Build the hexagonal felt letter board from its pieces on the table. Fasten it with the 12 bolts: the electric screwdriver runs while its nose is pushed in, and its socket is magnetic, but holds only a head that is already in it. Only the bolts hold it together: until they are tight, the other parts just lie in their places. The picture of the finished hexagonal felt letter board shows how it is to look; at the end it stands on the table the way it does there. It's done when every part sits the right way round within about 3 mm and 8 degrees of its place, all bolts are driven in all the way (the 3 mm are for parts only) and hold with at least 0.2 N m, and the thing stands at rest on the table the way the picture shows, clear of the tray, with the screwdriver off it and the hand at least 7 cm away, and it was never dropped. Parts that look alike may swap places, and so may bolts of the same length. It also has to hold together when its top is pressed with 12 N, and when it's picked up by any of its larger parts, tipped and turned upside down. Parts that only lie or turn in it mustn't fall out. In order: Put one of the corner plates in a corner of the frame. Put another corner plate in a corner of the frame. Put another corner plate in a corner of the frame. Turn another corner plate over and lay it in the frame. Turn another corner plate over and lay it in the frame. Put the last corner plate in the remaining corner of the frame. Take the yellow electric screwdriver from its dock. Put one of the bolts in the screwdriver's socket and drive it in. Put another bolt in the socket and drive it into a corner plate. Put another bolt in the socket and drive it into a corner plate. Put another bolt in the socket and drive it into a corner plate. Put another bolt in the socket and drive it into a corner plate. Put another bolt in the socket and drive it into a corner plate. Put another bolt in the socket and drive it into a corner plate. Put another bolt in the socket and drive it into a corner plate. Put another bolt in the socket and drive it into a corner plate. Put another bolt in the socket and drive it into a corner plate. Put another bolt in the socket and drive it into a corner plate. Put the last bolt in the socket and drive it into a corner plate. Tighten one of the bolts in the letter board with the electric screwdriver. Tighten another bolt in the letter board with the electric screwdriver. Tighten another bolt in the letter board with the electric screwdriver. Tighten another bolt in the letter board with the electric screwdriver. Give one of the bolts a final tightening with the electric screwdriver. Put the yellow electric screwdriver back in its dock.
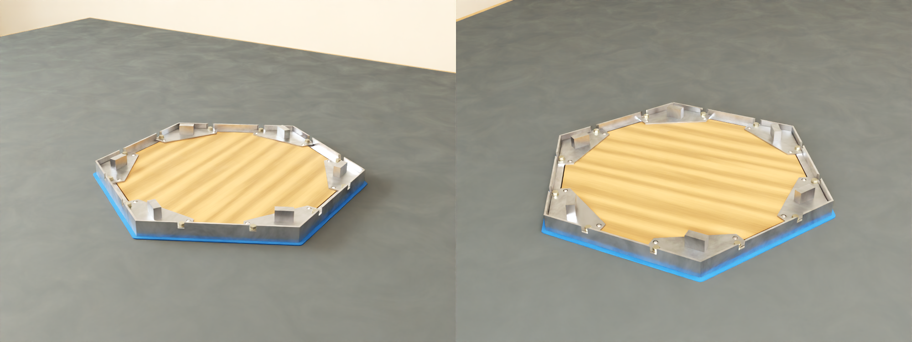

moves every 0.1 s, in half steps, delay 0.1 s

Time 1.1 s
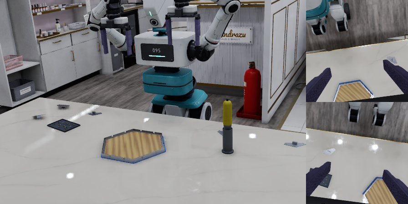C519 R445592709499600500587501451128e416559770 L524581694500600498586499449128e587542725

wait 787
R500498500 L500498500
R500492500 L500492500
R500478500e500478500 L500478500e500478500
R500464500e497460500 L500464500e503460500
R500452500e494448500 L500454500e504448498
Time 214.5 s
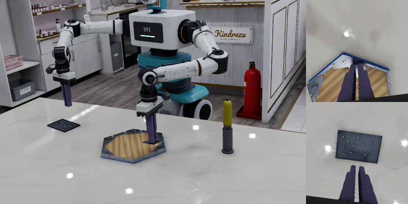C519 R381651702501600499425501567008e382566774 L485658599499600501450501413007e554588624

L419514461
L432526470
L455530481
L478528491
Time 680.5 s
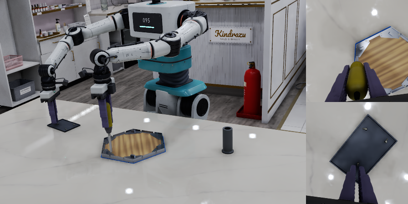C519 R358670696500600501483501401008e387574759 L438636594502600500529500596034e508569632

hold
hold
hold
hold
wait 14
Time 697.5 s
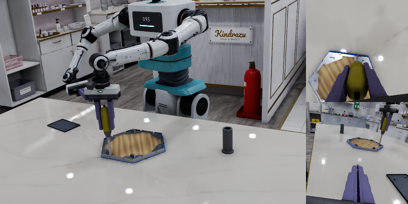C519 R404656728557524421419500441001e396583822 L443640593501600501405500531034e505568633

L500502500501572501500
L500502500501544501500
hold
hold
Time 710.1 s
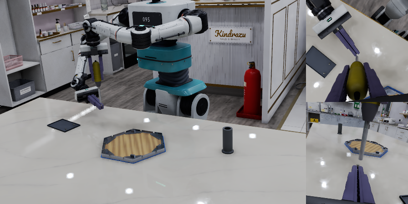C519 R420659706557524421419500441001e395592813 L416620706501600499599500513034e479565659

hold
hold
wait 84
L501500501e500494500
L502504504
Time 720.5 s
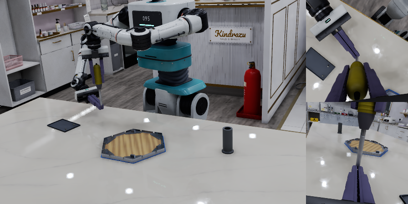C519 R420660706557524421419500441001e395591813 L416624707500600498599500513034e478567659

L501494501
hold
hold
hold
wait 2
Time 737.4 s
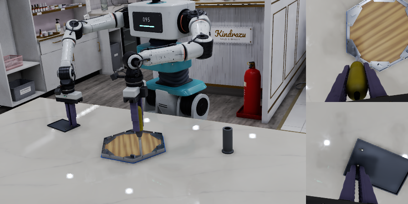C519 R386673690501600500411500546008e389564751 L468639587501600500533500594034e539572623

L497508500
hold
L500506500
hold
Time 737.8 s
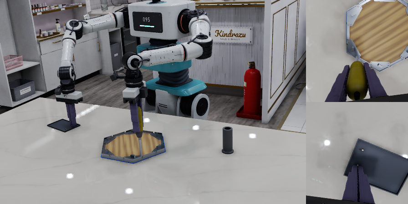C519 R386673690501600500411501546001e389564751 L468640587502600500533499595034e538572623

hold
hold
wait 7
R499494501 L500508500500498500500
R500482500499496499500 L500508500500494500500
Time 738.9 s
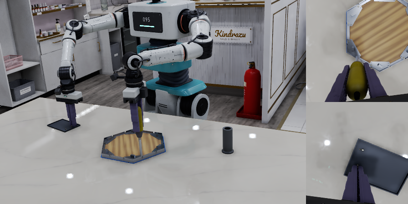C519 R386673690501600500411501546001e389564751 L468640587502600500533500595034e538572623

R503466500488488492500 L500506500500492500500
R507460504480480487500 L500506500500490500500
R511460515471474481500 L500506500500488500500
R517466526465468479500 L500508500500488500500
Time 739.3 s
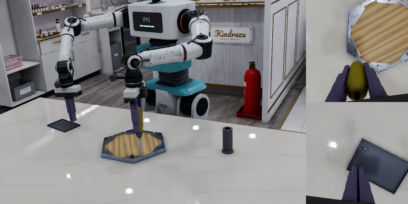C519 R387666691508599489407511536001e386561758 L468640587502600500526500596034e538572623

R521476536461466480500 L500508500499490501500
R522486542460468485500 L500508500499490501500
R522490542458470486500 L500508500501488501500
R521492539457470488500 L500508500501488501500
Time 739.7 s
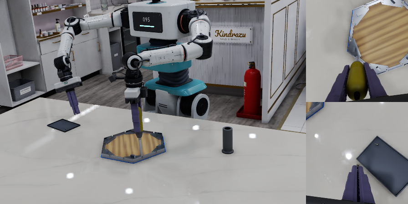C519 R391661699525590465404529506001e381564784 L469640587502600500518500598034e538572623

R521494539456470489500 L500508500500490500500
R521494539453472492500 L500506500500490500500
R520492537452474494500 L500506500500488500500
R519490539452476496500 L501506499501488501500
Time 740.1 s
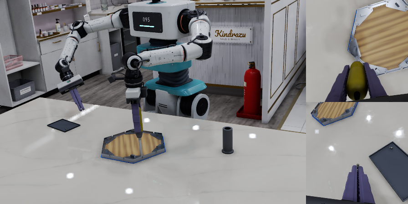C519 R396660707541572444409532475001e385572805 L469640586502600500510500599034e538573623

R519490542450478498500 L501508499501490501500
R520490543449480499500 L500508500500490500500e503496500
R520490546448482501500 L500508500500488500500
R519488547448484501500 L500508500500488500500
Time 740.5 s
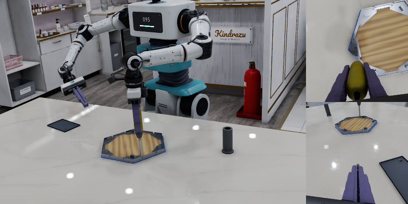C519 R400658716551548429415519451001e391579817 L469640586502600500502500600034e538572623

R518488546453488501500 L500508500500488500500
R516490542462492500500 L500508500499490501500
R513494533477496501500 L501508499500490503500
R511498524 L501506499501490501500
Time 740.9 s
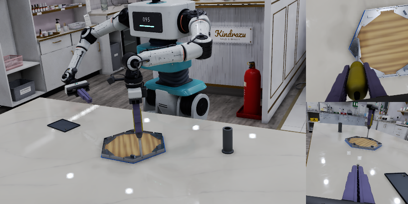C519 R403656726556524421418501442001e396584821 L469640586502600500494500600034e538572623

R506500514 L500502500500490500500
L500498500
L500498500500496500500
hold
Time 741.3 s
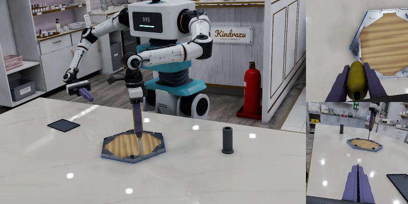C519 R404656728557523421419500442001e396584823 L470640586502600500489500599034e538572623

hold
hold
hold
L500504500
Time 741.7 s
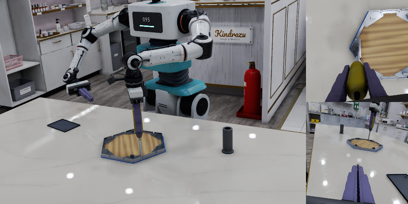C519 R404656728557523421419500442001e396584823 L470640586502600500488500599034e538572623

L500512500
L500518500
L500510500
L500504500
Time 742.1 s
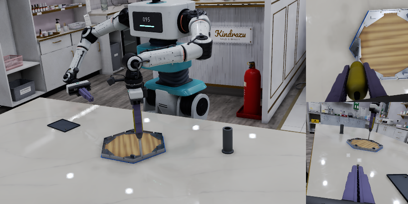C519 R404656728557523421419500442001e396584823 L470641586502600500488500599034e538573623

hold
L500504500
L500500500
L500496500
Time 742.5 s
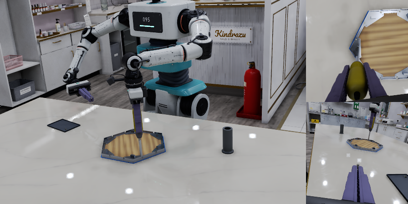C519 R404656728557523421419500442001e396584823 L469640586502600500488500599034e538573623

hold
hold
hold
hold
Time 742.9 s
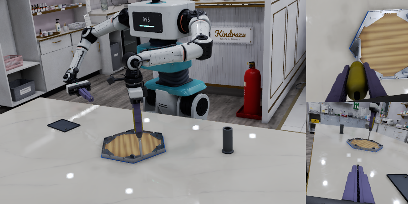C519 R404656728557523421419500442001e396584823 L470640586502600500488500599034e538572623

hold
L500506500
L500516500
L500516500
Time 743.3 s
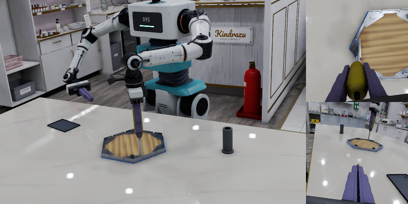C519 R404656728557523421419500442001e396584823 L470641586502600500488500599034e538572623

L500508500
L500502500
L500498500
L499498499
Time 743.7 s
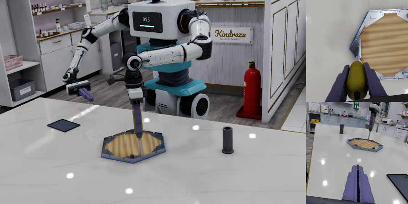C519 R404656728557523421419500442001e396584823 L469640586502600500488500599034e538573623

hold
hold
hold
hold
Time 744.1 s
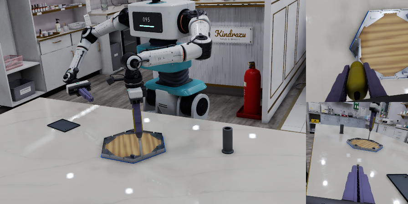C519 R404656728557523421419500442001e396584823 L469640586502600501488500599034e538573623

L500502500
L500512500
L499520501
L499506501
